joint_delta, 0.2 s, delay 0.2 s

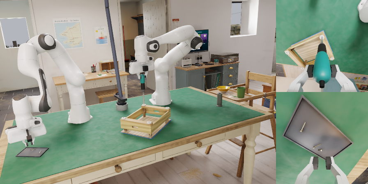R joints -83 26 30 140 -36 21 -29, 383 -705 49, 1 0 -100, 14 -99 0, 15. L joints -70 56 129 152 -42 76 -80, 272 84 312, 0 0 -100, -20 98 0, 35. Camera 1746 -580 650, -89 37 -27, 40 91 -6

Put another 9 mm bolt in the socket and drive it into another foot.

R424528565489423528198499 L500500501499501502500490
